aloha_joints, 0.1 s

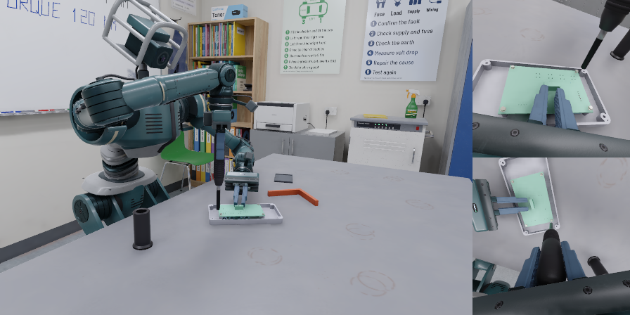R joints 100 35 -81 105 -77 102 38, 415 -116 204, -1 0 -100, 58 -81 -1, 31. L joints 39 40 -64 115 -124 31 -5, 434 -23 35, 36 -83 -43, -92 -39 0, 12. Torso joints 278. Base. Camera 856 -839 379, -46 86 -22, 88 48 2
[0.687, 0.689, -1.116, 2.005, -2.156, 0.548, -0.083, 0.11, 1.753, 0.602, -1.410, 1.838, -1.351, 1.787, 0.657, 0.28, 0.278, 0.000, 0.000, 0.000]

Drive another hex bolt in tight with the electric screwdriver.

[0.687, 0.689, -1.120, 2.000, -2.156, 0.553, -0.083, 0.11, 1.751, 0.604, -1.410, 1.840, -1.351, 1.786, 0.659, 0.00, 0.278, 0.000, 0.000, 0.000]
